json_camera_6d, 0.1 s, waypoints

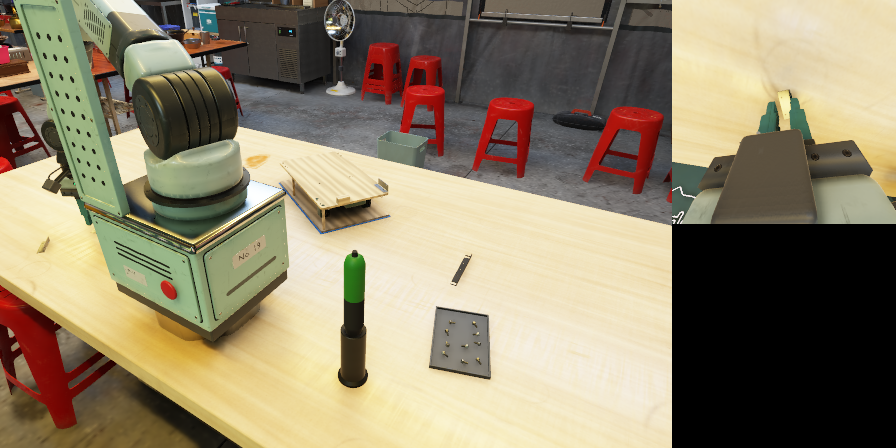R -589 -13 1108, 1 85 52, 100 2 -4, 19. Camera 579, -1 -86 -51
{"arm": {"position": [-0.589, -0.013, 1.108], "rotation": [0.044, -0.520, 0.853, 0.999, 0.015, -0.043], "gripper": 0.019}}

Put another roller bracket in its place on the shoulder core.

{"arm": {"position": [-0.582, -0.007, 1.111], "rotation": [0.045, -0.519, 0.853, 0.999, 0.016, -0.043], "gripper": 0.019}}
